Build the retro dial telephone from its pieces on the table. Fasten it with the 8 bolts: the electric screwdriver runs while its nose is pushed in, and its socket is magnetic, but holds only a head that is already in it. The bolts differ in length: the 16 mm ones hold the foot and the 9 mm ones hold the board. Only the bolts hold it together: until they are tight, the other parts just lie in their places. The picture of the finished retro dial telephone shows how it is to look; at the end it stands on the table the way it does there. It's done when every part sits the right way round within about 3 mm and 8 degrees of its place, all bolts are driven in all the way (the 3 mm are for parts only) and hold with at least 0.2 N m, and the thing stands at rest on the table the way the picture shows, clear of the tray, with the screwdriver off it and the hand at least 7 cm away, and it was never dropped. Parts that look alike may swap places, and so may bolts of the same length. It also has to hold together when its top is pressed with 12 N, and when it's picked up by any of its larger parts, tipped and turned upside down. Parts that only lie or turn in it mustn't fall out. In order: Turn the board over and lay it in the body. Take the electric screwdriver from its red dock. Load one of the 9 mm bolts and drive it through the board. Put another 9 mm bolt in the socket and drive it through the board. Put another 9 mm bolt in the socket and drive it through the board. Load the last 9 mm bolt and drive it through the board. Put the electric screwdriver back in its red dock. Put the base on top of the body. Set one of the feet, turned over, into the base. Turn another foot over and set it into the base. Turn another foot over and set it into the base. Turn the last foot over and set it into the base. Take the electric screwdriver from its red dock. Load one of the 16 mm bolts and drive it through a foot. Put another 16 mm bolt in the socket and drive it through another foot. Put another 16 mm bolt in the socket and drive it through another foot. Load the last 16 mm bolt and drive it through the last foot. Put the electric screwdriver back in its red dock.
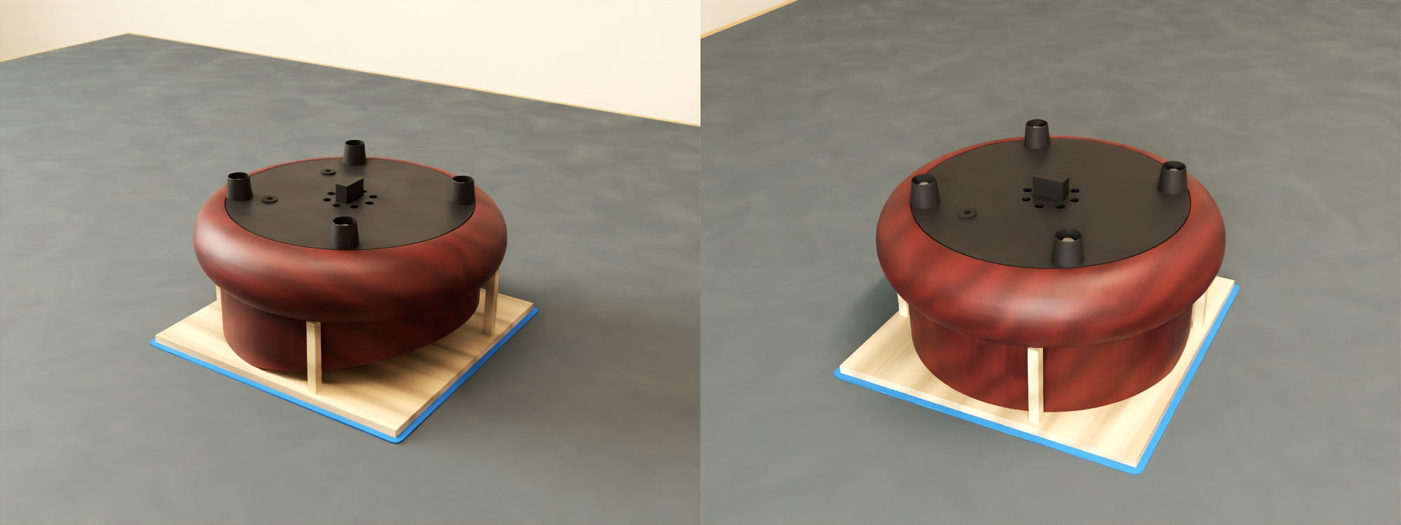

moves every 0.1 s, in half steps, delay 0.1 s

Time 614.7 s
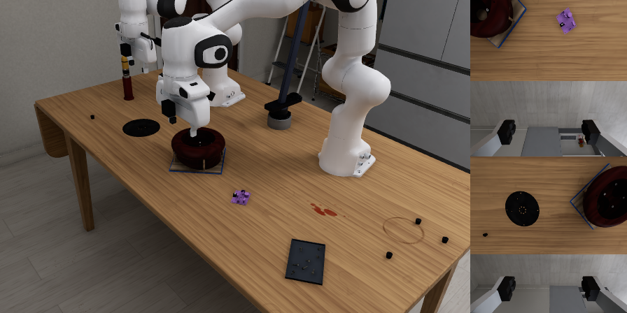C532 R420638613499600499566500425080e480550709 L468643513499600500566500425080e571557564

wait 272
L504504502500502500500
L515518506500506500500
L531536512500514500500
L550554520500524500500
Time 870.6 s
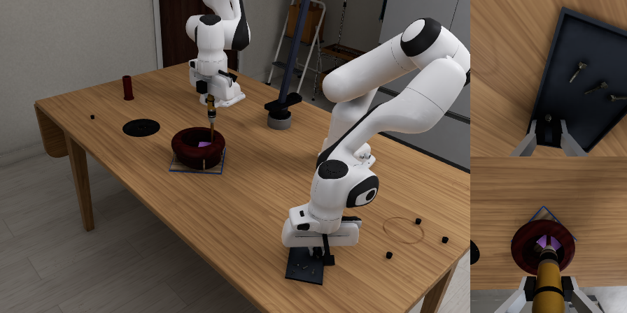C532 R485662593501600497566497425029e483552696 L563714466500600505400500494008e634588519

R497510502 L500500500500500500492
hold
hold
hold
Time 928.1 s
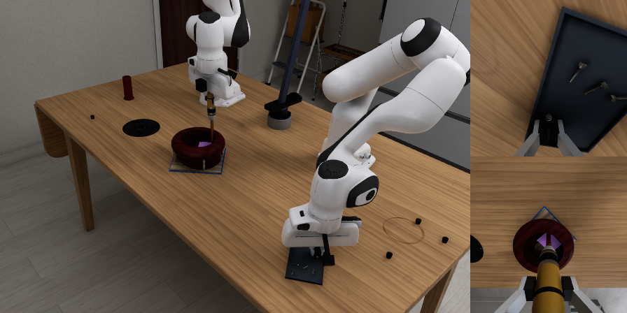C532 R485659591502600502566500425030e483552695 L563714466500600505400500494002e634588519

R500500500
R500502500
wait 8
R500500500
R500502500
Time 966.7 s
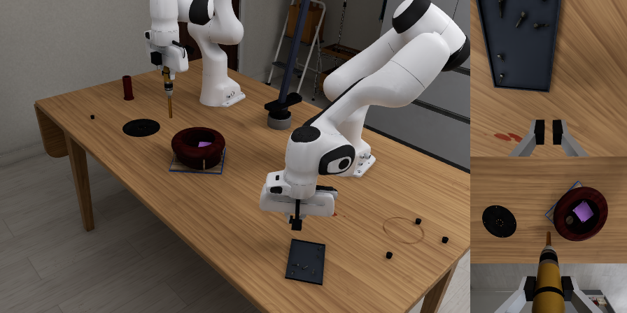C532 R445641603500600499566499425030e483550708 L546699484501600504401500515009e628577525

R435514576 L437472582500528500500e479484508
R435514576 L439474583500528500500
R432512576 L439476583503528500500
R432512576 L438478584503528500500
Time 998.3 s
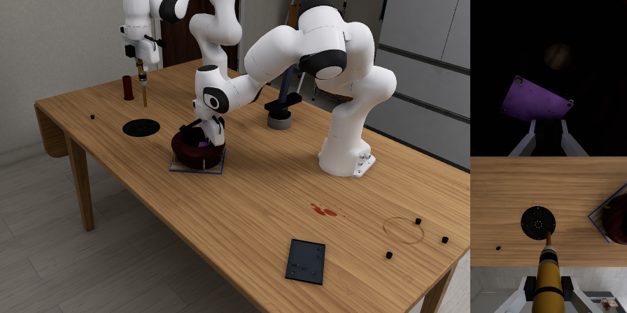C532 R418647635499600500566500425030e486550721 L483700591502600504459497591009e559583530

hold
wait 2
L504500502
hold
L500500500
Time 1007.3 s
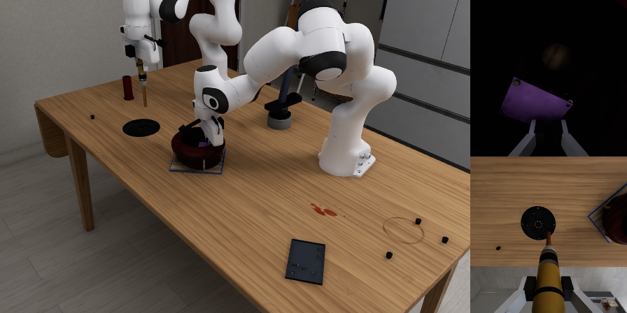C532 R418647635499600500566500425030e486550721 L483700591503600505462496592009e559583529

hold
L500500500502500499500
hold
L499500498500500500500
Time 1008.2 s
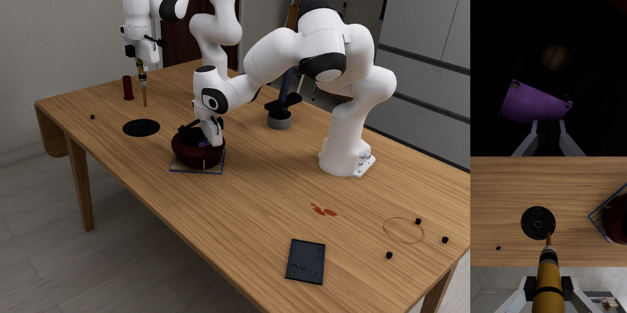C532 R418647635499600500566500425030e486550721 L483700590503600506462496592002e559584529

hold
hold
hold
hold
hold
hold
hold
L500500500500500500506
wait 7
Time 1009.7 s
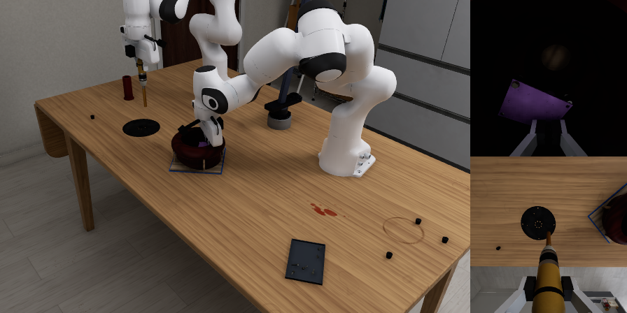C532 R418647635499600500566500425030e486550721 L483700591504600506462496592007e559584529

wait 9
L503500500
hold
hold
L502500499
L503500500
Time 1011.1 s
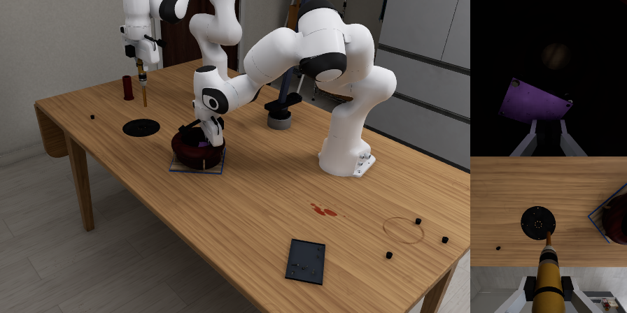C532 R418647635499600500566500425030e486550721 L483700591503600506462496592007e559584529

hold
hold
hold
hold
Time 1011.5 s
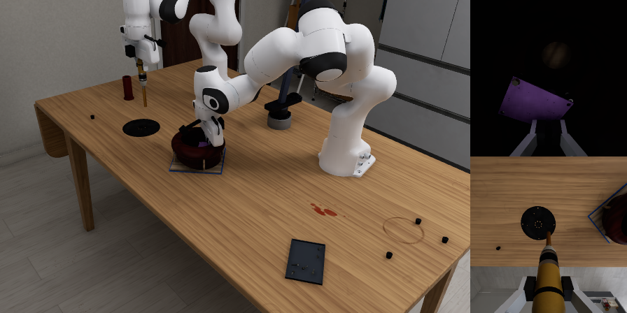C532 R418647635499600500566500425030e486550721 L483700591503600506462496592007e559584529

hold
hold
hold
hold
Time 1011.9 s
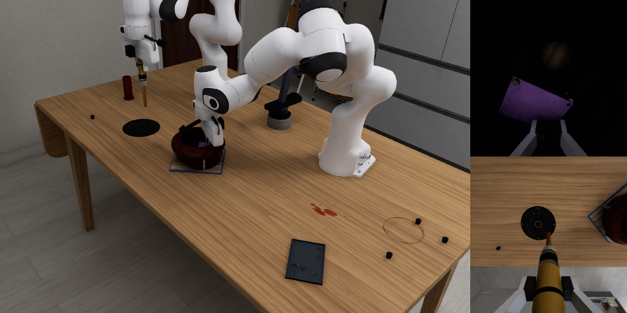C532 R418647635499600500566500425030e486550721 L483700591504600506462496592007e559584529

hold
hold
hold
L501502502
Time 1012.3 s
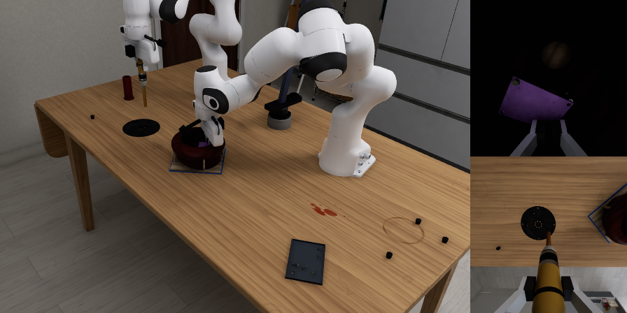C532 R418647635499600500566500425030e486550721 L483700591504600506462496592007e559584529

hold
hold
hold
hold
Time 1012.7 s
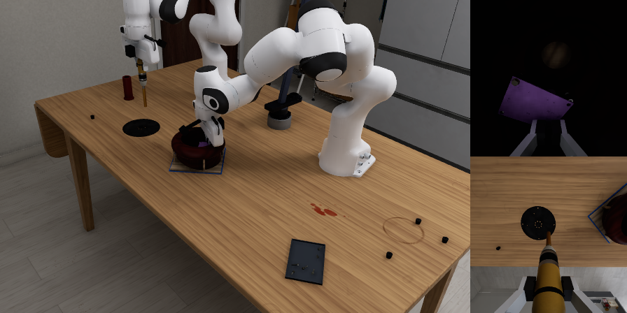C532 R418647635499600500566500425030e486550721 L483700591504600506462496592007e559584529

hold
L501502502
hold
hold
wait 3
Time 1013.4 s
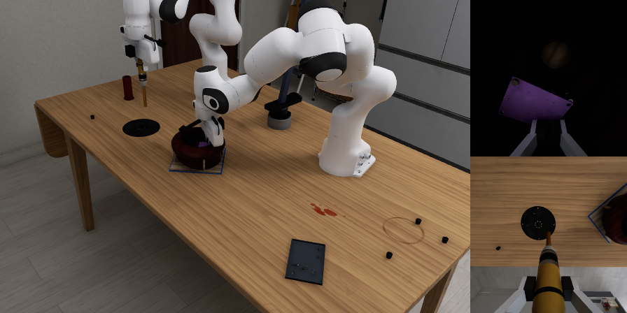C532 R418647635499600500566500425030e486550721 L483700591504600506462496592007e559584529

hold
hold
hold
hold
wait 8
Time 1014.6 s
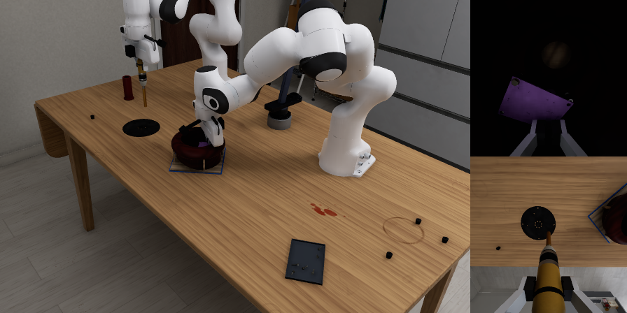C532 R418647635499600500566500425030e486550721 L483700591504600506462496592007e559584529

hold
hold
hold
hold
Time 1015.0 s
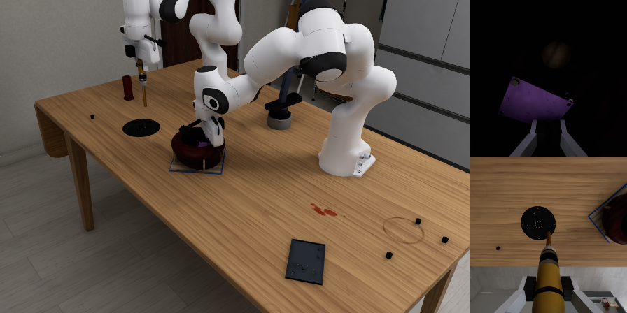C532 R418647635499600500566500425030e486550721 L483700591504600506462496592007e559584529

hold
hold
hold
hold
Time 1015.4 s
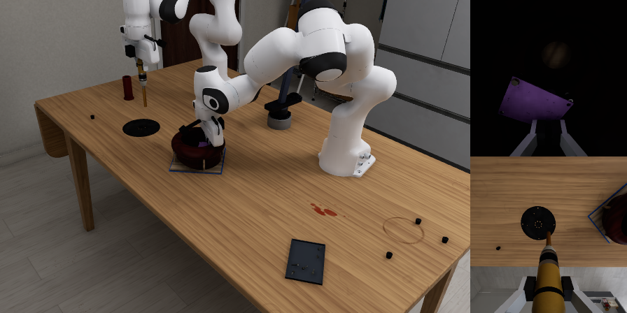C532 R418647635499600500566500425030e486550721 L483700591504600506462496592007e559584529

hold
hold
hold
hold
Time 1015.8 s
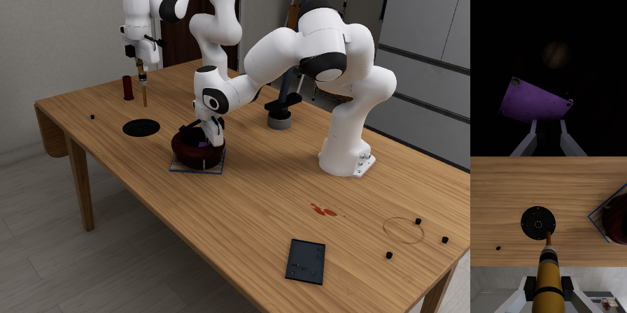C532 R418647635499600500566500425030e486550721 L483700591504600506462496592007e559584529

hold
hold
hold
hold
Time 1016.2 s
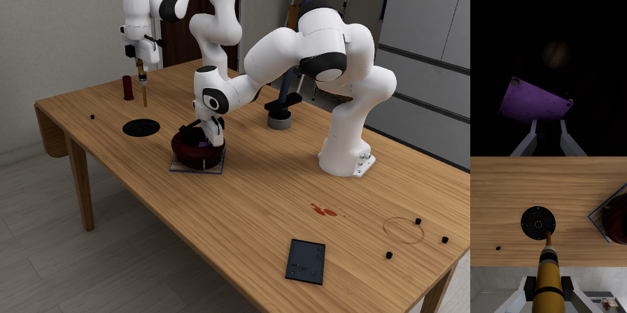C532 R418647635499600500566500425030e486550721 L483700591504600506462496592007e559584529

hold
hold
hold
hold
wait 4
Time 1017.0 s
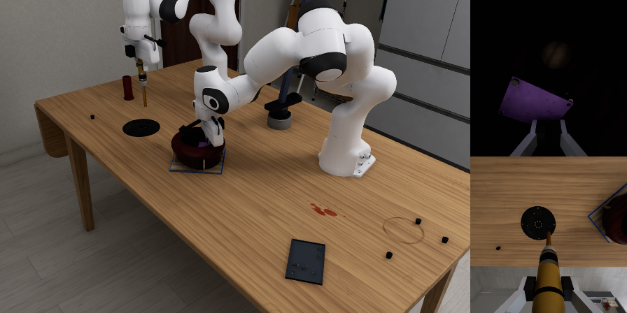C532 R418647635499600500566500425030e486550721 L483700591504600506462496592007e559584529

L503502500500500500497
hold
hold
hold
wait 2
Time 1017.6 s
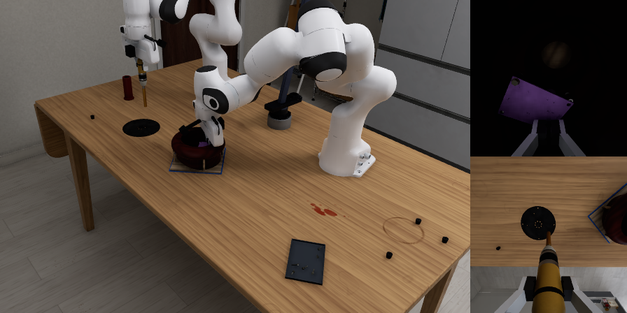C532 R418647635499600500566500425030e486550721 L483700591504600506462496592005e559584529

L501502502500500500507
hold
hold
hold
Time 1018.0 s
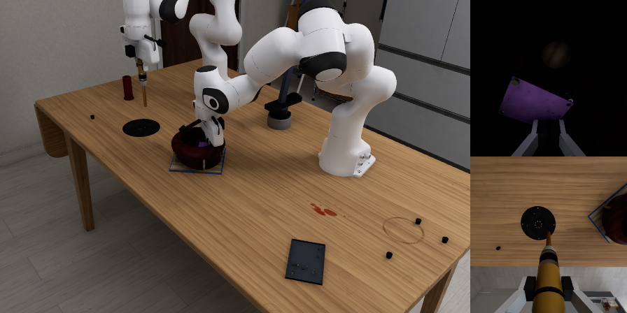C532 R418647635499600500566500425030e486550721 L483700591504600505462496592005e559584529

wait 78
L501500502
hold
L501498502
hold
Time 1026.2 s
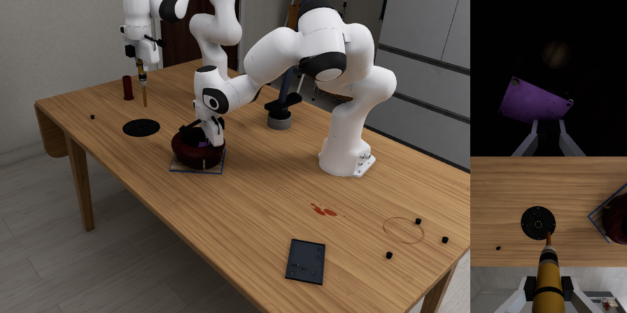C532 R418647635499600500566500425030e486550721 L483700591504600505462496592005e559584529

hold
L501496502
hold
hold
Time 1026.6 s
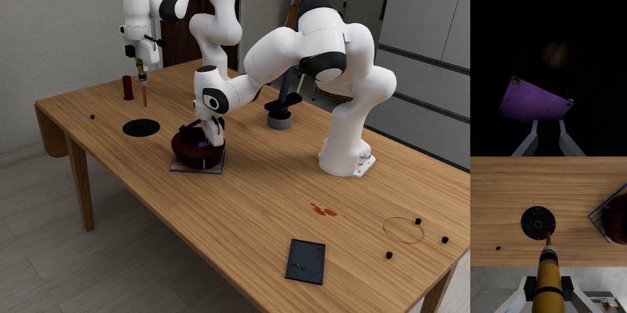C532 R418647635499600500566500425030e486550721 L483700591504600505462496592005e559583529

L501496502
hold
L501494502
hold
hold
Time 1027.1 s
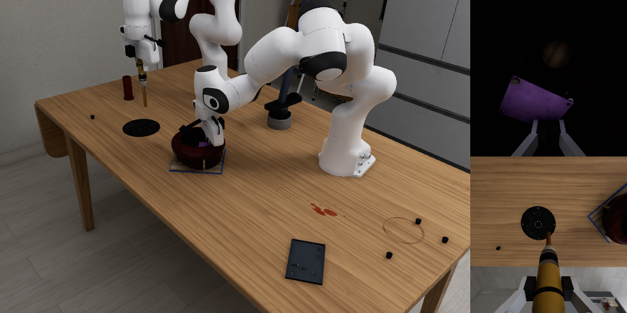C532 R418647635499600500566500425030e486550721 L483700591504600505462496592005e559583529

L500494500
L500496500500500500497
L500498500
L500502500
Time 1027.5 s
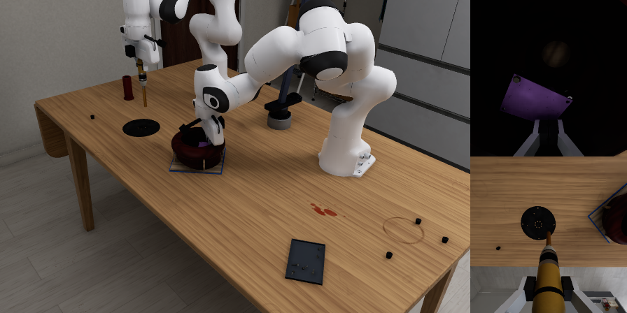C532 R418647635499600500566500425030e486550721 L484699591504600505462496592000e560583529

hold
hold
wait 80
L500498500
L496496498
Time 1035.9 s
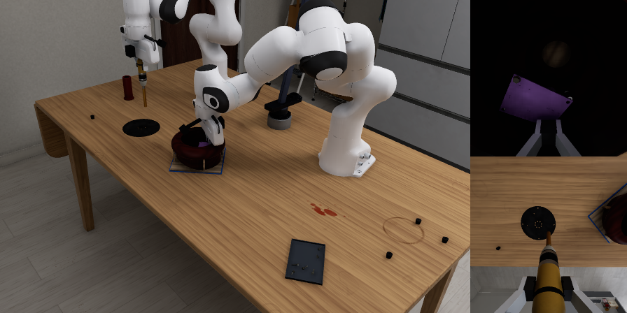C532 R418647635499600500566500425030e486550721 L484699591504600505462497592000e560583529

L493492498500500500514
L492488496500500500508
L492482496
L494478495
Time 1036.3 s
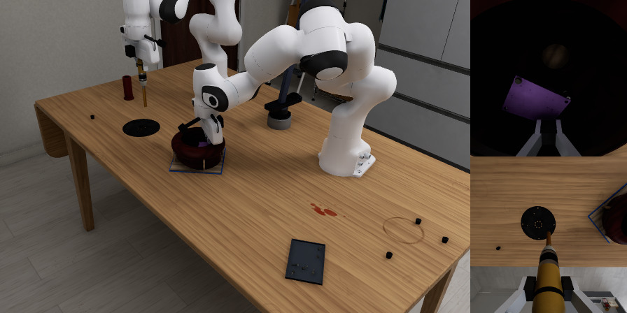C532 R418647635499600500566500425030e486550721 L483698590504600505462496592003e560583529

L496478498
L497486500
hold
hold
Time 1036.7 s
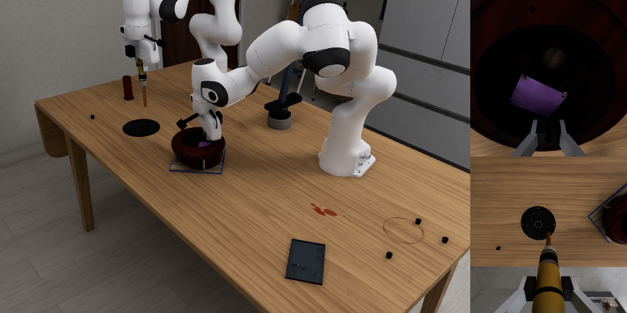C532 R418647635499600500566500425030e486550721 L481694590504600505462496592006e562581529

hold
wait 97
L500500500500500500505
hold
hold
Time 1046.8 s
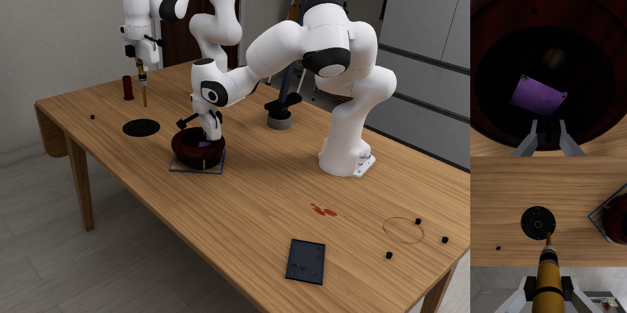C532 R418647635499600500566500425030e486550721 L481694590504600505462497592010e562581529

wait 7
L500500500500500500503
hold
L500500500500500500495
hold
